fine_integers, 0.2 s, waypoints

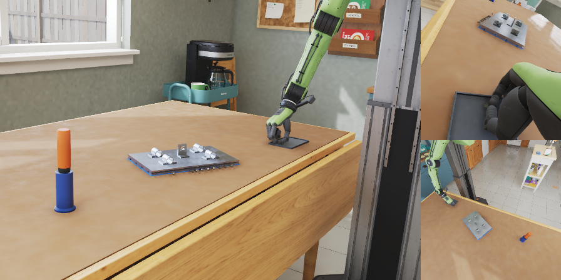R -10 -410 0, 9 20 -98, 92 -38 0, 0, tips 18 41 106, 19 55 108, 7 43 71, -10 41 63. Base. Camera 1614 367 466, -80 -54 -25, -57 82 5
-979,-41041,50,-25073,-16718,-2747,0,1796,4054,10601,1909,5457,10756,675,4338,7109,-987,4052,6285,0,0,0

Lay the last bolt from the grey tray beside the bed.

-1183,-40862,1026,-24848,-16708,-2784,0,1834,4369,10416,1965,5079,10625,675,4342,6877,-988,4053,6080,-2,0,1
